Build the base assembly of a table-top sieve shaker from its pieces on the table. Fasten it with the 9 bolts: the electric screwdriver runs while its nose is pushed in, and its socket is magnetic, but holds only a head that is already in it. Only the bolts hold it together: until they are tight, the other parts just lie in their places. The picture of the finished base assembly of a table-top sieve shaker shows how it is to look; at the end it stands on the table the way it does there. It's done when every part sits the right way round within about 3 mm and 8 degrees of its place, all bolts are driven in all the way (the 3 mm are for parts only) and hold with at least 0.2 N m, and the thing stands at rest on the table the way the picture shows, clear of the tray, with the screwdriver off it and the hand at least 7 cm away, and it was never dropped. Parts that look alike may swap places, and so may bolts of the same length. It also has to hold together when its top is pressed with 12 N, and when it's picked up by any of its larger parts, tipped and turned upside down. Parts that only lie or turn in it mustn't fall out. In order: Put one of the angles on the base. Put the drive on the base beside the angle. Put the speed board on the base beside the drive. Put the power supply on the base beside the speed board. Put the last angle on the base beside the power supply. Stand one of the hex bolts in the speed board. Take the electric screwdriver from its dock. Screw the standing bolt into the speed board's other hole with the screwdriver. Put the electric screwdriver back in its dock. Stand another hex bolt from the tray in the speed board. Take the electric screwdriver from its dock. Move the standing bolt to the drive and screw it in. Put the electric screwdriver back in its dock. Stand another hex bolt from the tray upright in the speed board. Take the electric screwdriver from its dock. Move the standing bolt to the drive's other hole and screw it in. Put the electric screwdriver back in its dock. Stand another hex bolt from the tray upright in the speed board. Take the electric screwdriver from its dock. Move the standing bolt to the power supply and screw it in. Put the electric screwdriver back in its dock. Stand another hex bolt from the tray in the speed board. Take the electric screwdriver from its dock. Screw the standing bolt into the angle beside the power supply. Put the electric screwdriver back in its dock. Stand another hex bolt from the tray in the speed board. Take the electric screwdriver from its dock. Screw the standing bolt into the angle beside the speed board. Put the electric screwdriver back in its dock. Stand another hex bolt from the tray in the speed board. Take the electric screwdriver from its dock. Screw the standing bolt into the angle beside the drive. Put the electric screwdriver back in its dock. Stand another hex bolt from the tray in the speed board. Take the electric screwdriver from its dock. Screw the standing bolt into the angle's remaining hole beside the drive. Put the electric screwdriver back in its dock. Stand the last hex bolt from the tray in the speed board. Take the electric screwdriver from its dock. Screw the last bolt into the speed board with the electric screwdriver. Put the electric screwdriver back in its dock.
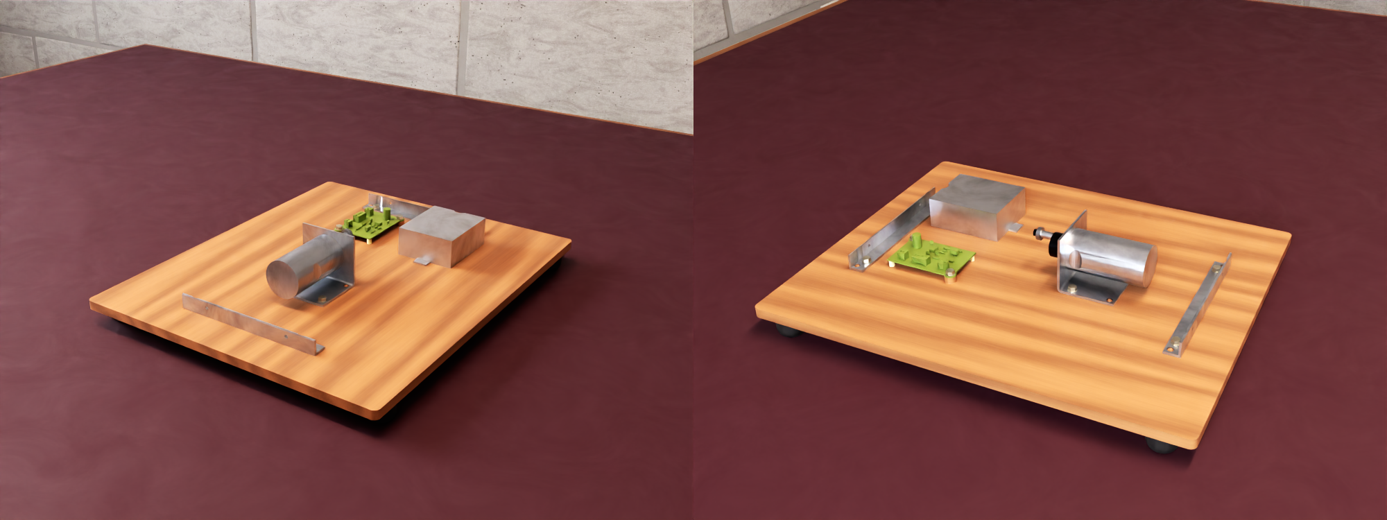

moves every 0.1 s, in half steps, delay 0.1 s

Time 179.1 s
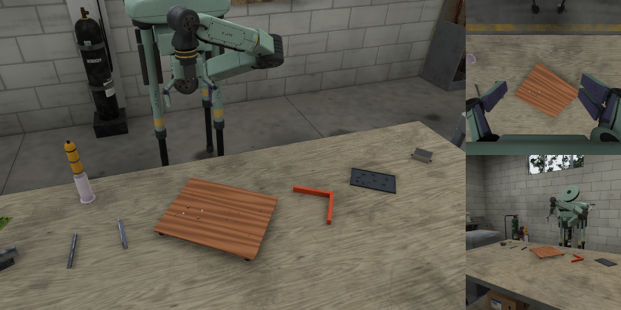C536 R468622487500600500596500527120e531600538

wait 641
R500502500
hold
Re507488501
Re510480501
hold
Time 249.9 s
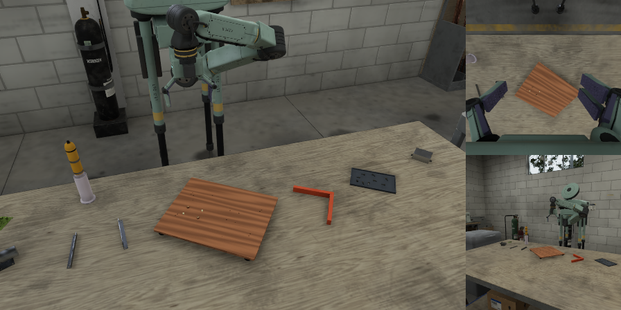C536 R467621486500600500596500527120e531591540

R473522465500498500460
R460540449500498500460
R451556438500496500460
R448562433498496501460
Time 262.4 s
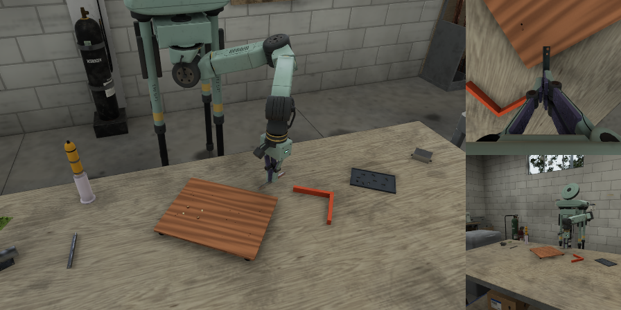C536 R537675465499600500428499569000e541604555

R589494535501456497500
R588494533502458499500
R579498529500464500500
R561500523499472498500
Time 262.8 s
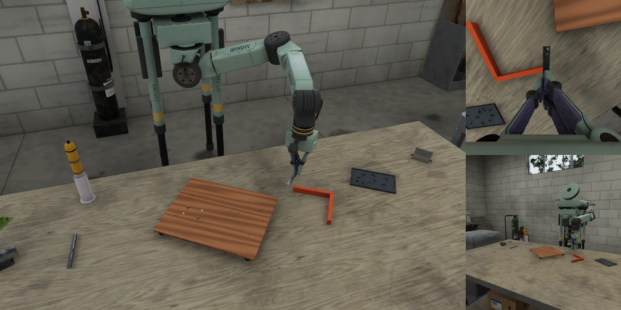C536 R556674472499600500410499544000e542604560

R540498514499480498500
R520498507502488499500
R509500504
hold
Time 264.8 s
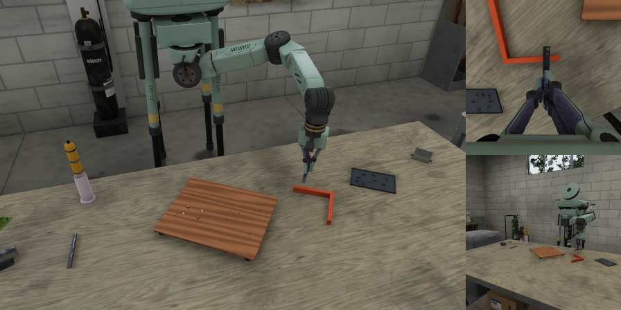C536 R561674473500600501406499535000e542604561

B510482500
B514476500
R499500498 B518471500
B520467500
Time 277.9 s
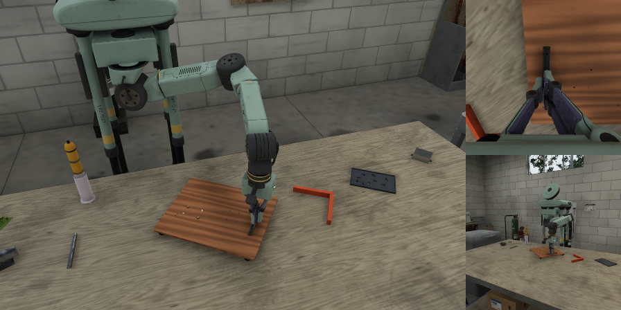C536 R517684428500600499406500535000e500609516

R502506499
hold
R500504500
hold
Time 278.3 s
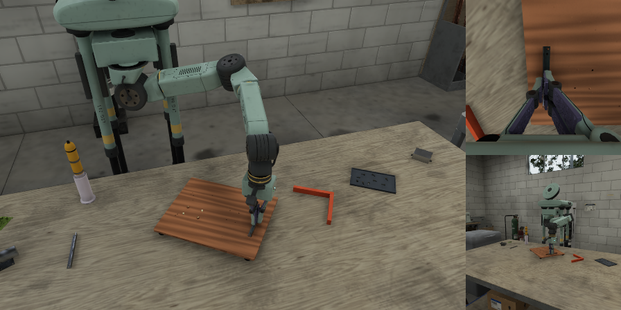C536 R517685428500600499406500535000e500609516

hold
hold
hold
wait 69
R502502499500500500514
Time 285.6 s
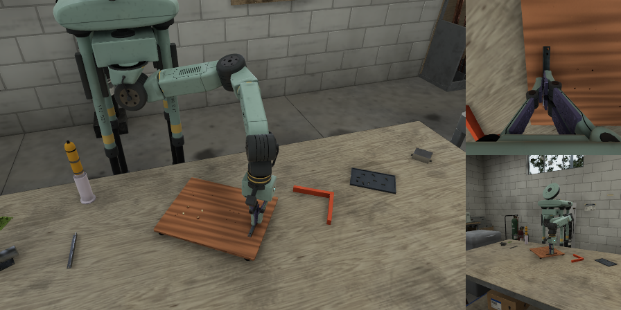C536 R517685428500600499406500535001e500609516

hold
R500502500500500500503
R500496500
R500494500
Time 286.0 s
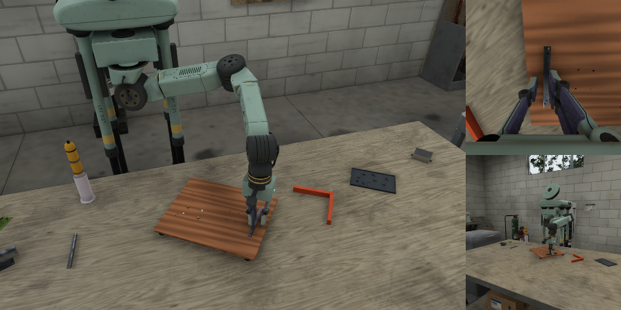C536 R517685428500600499406500535011e500609516

R500488500
R500484500
R490480499
R477478497500502500540
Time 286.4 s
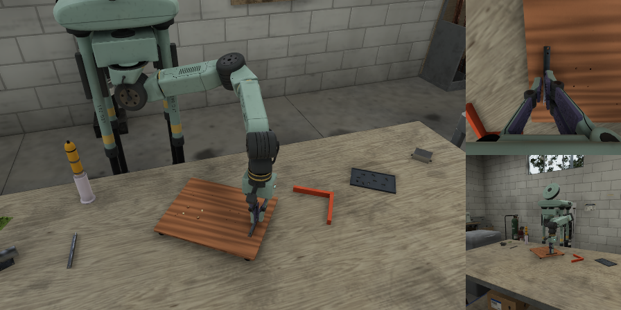C536 R516681428500600499406500535006e500608516

R458478494500504500540
R436480493500506500540
R414488491500508500538
R400498490500510500500
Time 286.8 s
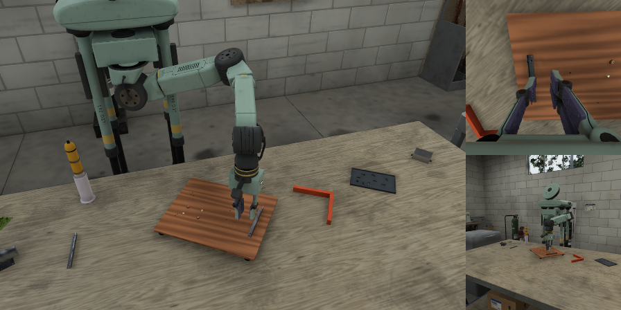C536 R500678426500600499408501540039e499604516

R395502486501510502500
R403502484501510502500
R401500483501510502500
R397498485500510500500
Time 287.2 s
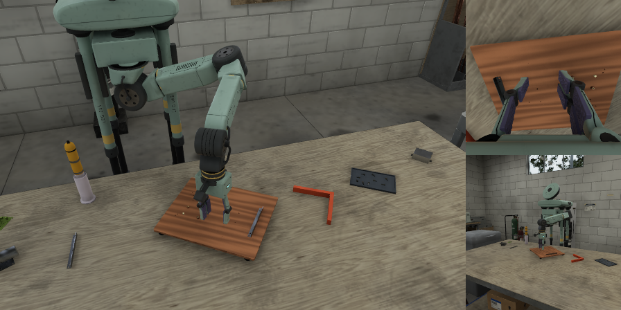C536 R481678423500600500411500546055e497601511

R397498485500510500500e495508464
R397498480501510502500e498524455
R402498477501510502500
R404496481501510502500
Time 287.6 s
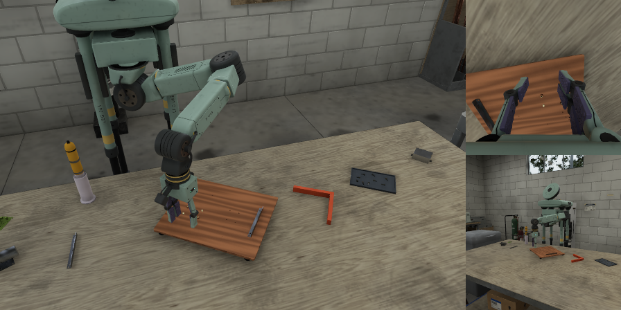C536 R459678420500600500415500552055e495603502

R400496481500510500500
R401498483500508500500
R399500484499508503500
R400500486499510503500
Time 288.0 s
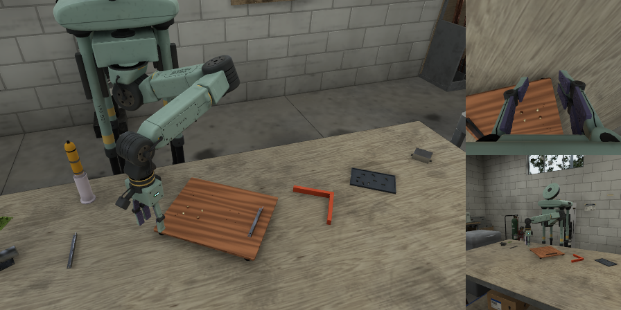C536 R434677416500600500419500559055e490601489

R398498487500510500500
R399498488500510500500
R399498488500510500500
R399498488500510500500
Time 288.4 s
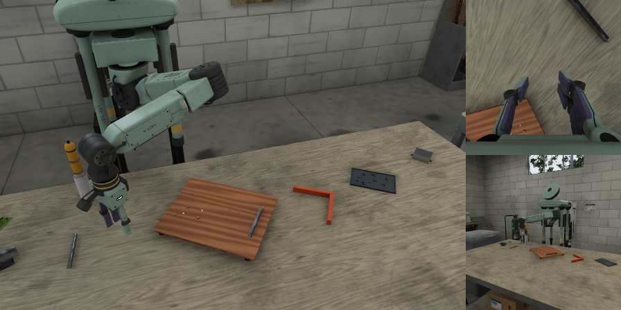C536 R412677414501600500424500565055e480600474

R404498485500510500500
R404498485499510503500
R403498486499510503500
R397496485500510500500
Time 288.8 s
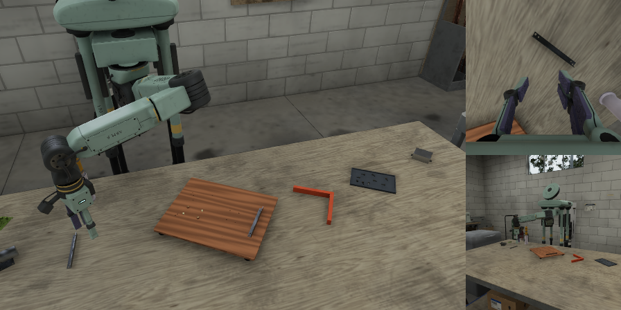C536 R393676411500600500428500570055e467601461

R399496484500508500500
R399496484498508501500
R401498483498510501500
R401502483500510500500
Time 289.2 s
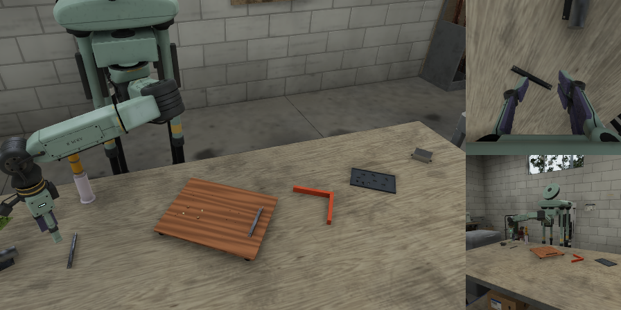C536 R368676408501600501434500575055e450602449

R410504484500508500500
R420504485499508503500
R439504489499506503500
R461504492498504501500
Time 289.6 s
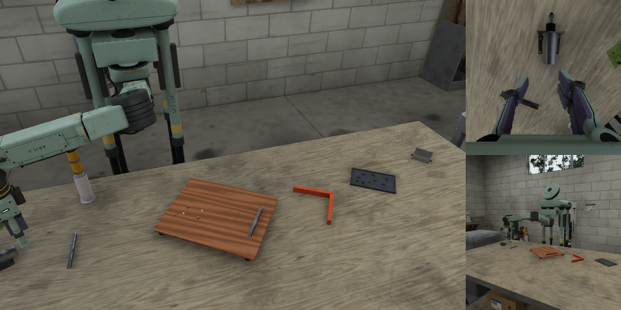C536 R353677405500600501438499578055e435605443

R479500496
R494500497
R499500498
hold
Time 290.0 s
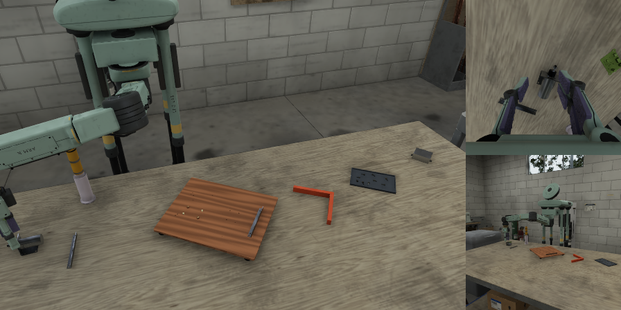C536 R351677405500600500438500579055e432605442

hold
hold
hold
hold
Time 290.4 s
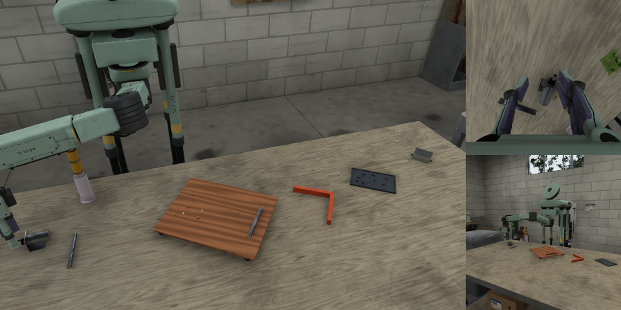C536 R351677405500600500438500579055e432605442

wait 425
R500498500
R500494500
R503490501500502500500
R506488503
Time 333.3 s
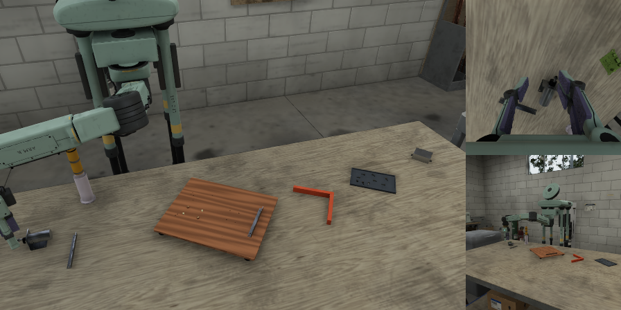C536 R351675405500600500439500579055e432605443

R514490513500508500500
R525490520500514500500
R540496530500522500500
R550504540500528500500
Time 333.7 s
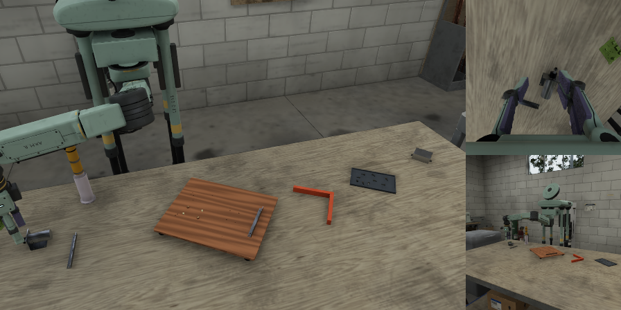C536 R358674410500600500449500586055e439603445

R553510541502530499500
R549510539502528499500
R539510528502522499500
R527506519502514499500
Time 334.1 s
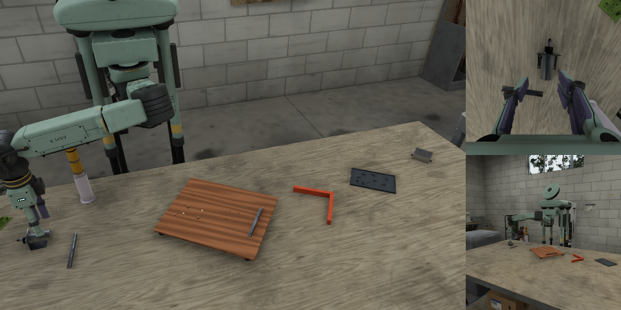C536 R367676417500600500465500594055e450603449

R513504511502508499500
R505502504
hold
hold
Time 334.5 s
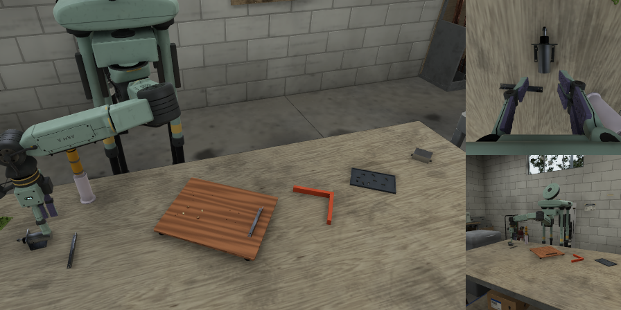C536 R369676418501600500468500595055e452603450

hold
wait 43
R495502498
R488504495
R480510493499500503500
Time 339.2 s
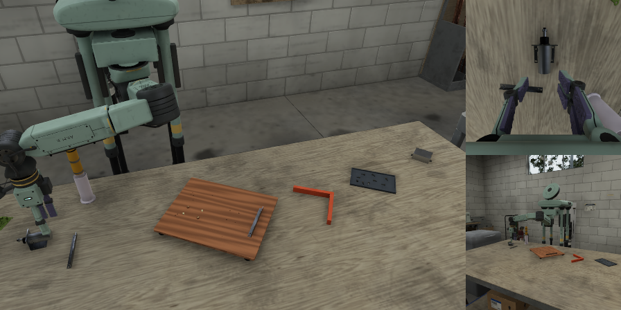C536 R367677417500600500468500595055e451603449

R475514493
R473522492
R472530491
R479534491
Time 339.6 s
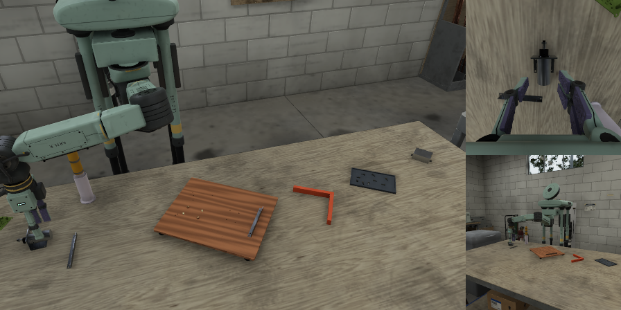C536 R362681416500600500468500595055e446606446

R491532496
R497526499
R501524502
R501516502
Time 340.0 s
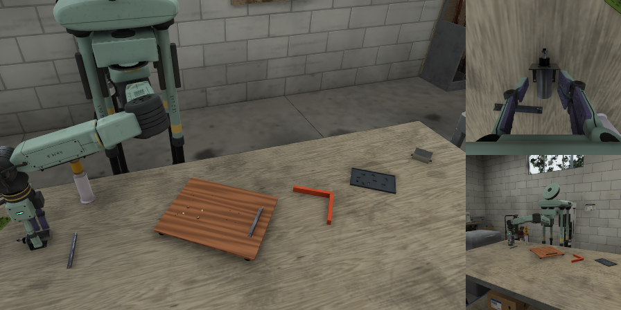C536 R361688416500600500468500595055e445610445

hold
R500502500
R500500500500500500460
R500500500500500500460
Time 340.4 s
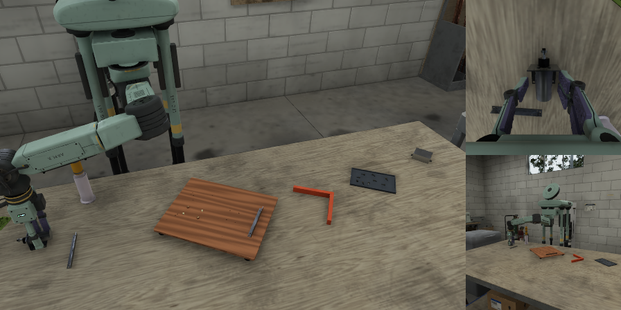C536 R361689416499600500468500595053e445610445

R500500500500500500460
R500500500500500500460
R500500500500500500464
hold
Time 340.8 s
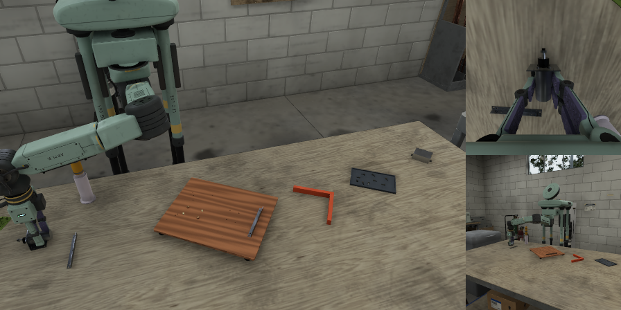C536 R361689416499600500468500595029e445610445

hold
hold
hold
hold
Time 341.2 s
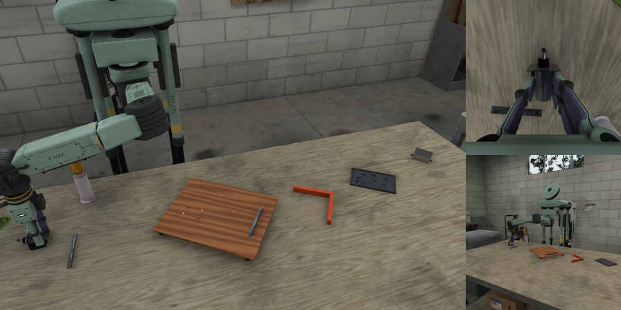C536 R361689416499600500468500595029e445610445

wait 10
R500498500
R500494500
R500488500
R500480500
R508466502500502500500
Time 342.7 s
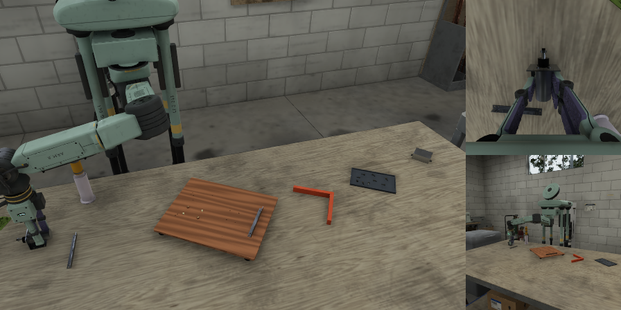C536 R361687416500600500468500595029e445609445

R518458504500504500500
R535460505500506500500
R554464506500508500500
R577472509500512500500
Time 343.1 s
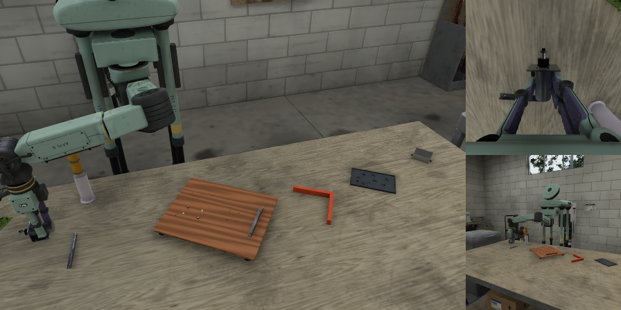C536 R368679417500600500473500596029e452605450

R589480511500514500500
R599488513502514499500
R603492515502514499500
R606496516502514499500
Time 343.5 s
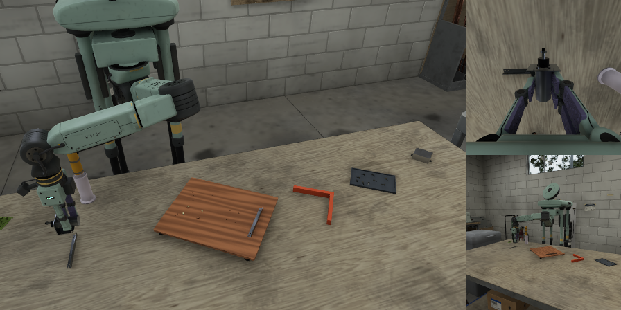C536 R389676419499600500483500599029e469604461

R602494518500514500500
R603494520500514500500
R604494521500514500500
R600496519502514499500
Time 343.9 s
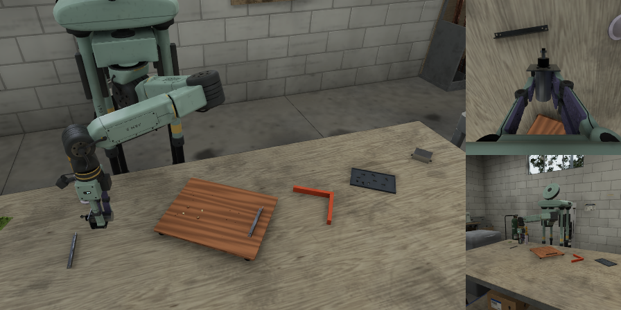C536 R412675423499600500494500600029e484605477

R603500515501514497500
R604498513499514498500
R610494511500514500500
R611492513502514499500
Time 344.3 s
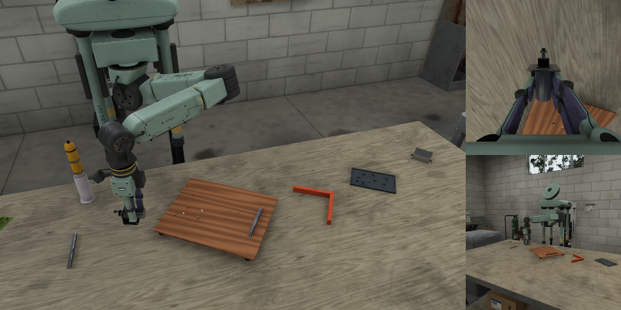C536 R438675426499600500506500600029e494607494

R607494515502514499500
R603494515499514498500
R605494514499514498500
R606494513500514500500
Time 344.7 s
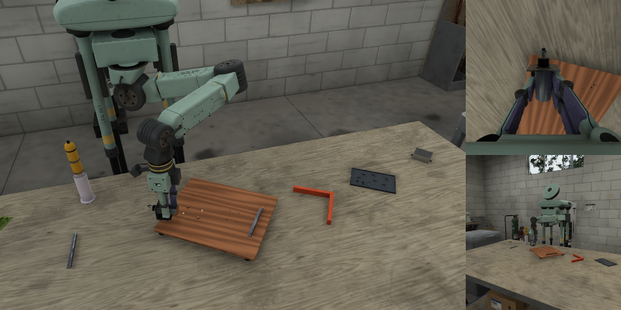C536 R459674428500600500516500599029e499610509

R600494514500514500500
R600494514499514498500
R601494516501514497500
R598496515502512499500
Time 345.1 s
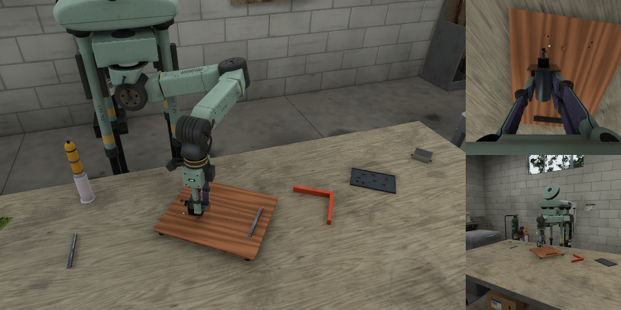C536 R481673431500600500526500597029e501612520

R591500510500512500500
R578502508499510498500
R558504509499508498500
R538506506499506498500
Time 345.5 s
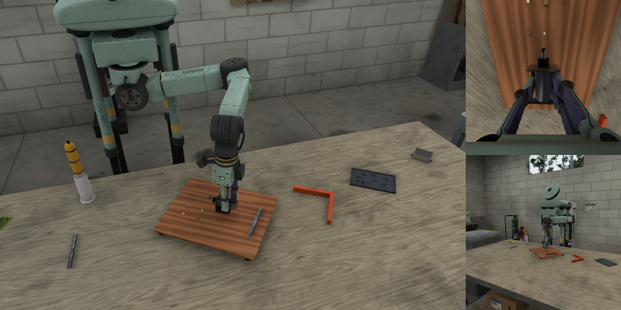C536 R499674433500600500534500594029e502614524

R520506503
R507502501
R503498501
hold
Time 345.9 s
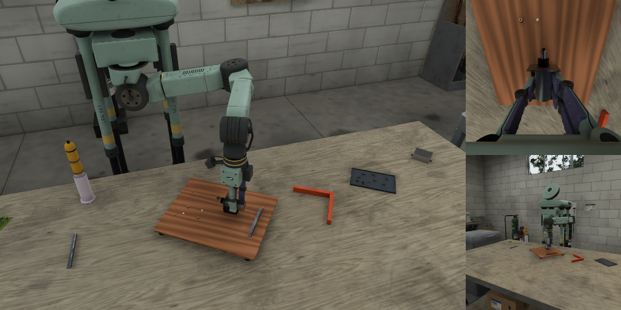C536 R501675434500600499535501594029e502615524

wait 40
R500504500
R500514500503500501500
R499520498
R499524498
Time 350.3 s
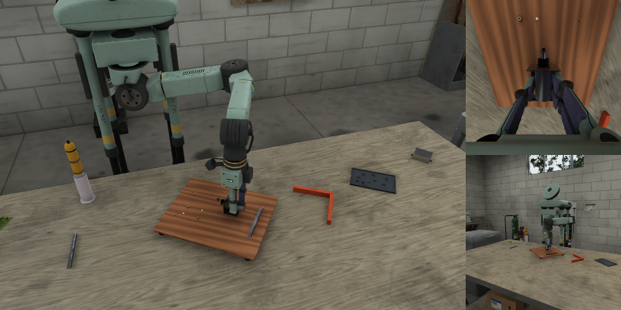C536 R501679433500600501535499594029e502616523

R499520498
R499514498
R500508500
hold
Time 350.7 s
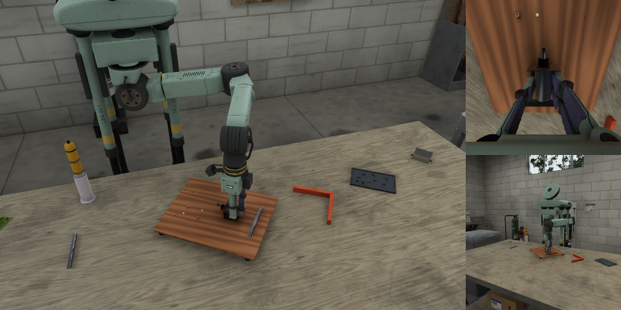C536 R501682433500600501535499594029e503618523

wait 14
R498496501
hold
R498496501
hold
